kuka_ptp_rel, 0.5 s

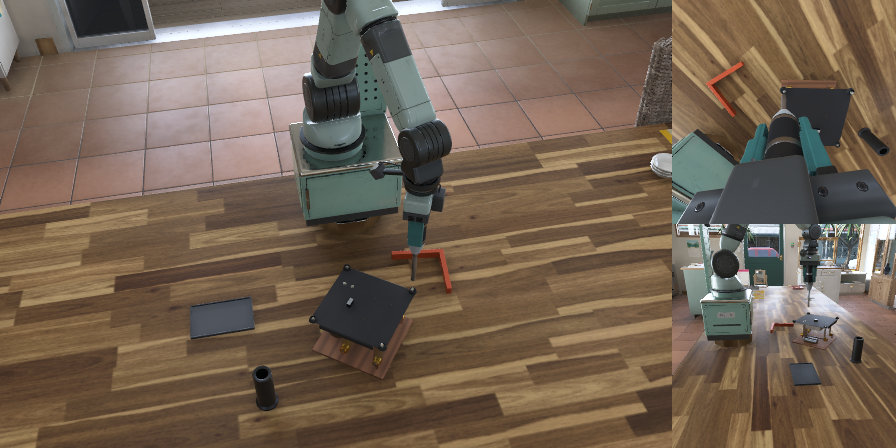R joints -6 19 10 115 -5 47 -46, 401 73 295, 1 0 -100, 90 -43 1, 37. Camera 1272 -223 1213, -71 11 -70, 18 98 -3

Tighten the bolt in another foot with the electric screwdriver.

PTP_REL {A1 1.56, A2 1.13, A3 1.76, A4 -0.06, A5 -0.99, A6 -0.60, A7 -8.02}
GRIP(0.0)
